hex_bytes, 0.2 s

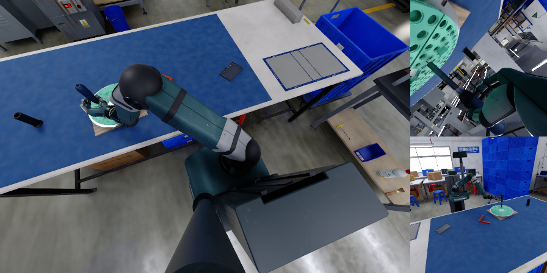R -543 551 410, -53 -2 85, -85 0 -53, 24, tips 16 28 124, 22 67 125, 4 67 125. Base. Camera 707, 0 93 36, 100 0 0

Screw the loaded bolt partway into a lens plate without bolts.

7F9800800800800800E7A800800800800800800800800800800800800
